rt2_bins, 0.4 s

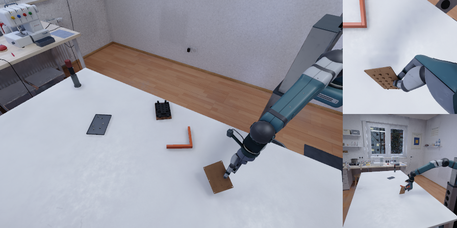R -86 -725 94, -5 -76 -64, -1 65 -76, 0, tips 15 39 124, 17 47 124, 6 45 63. Base. Camera -23 -1133 780, -47 52 -71, 73 69 2

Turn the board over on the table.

0 131 138 151 118 138 154 255 128 128 128 128 128 128 128 128 128 128 128 128
